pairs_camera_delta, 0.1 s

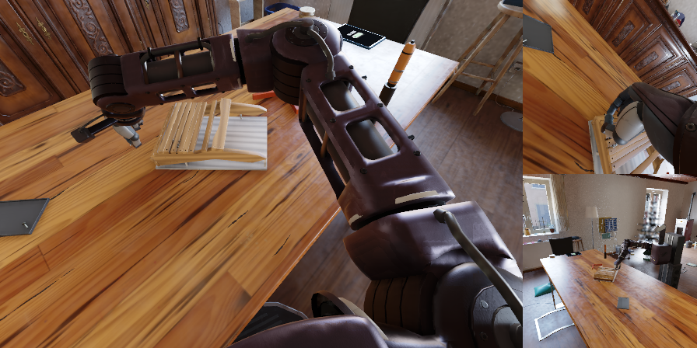R -279 -67 502, 2 59 81, -73 -54 41, 0, tips 15 34 90, 16 45 91, 6 37 56, -8 35 51, -18 34 46. Base. Head -24 53. Camera 509, 0 -60 -80

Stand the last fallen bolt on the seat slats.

position x=+6 y=-19 z=+12 rotation rx=+2.3 ry=-7.4 rz=-11.9 thumb thumb_x=+0 thumb_y=+2 thumb_z=-1 index index_x=+0 index_y=-1 index_z=-1 middle middle_x=+0 middle_y=+0 middle_z=+0 ring ring_x=+0 ring_y=+0 ring_z=+0 little little_x=+0 little_y=+0 little_z=+0 | base forward=+0 left=+0 turn_left=+0.0
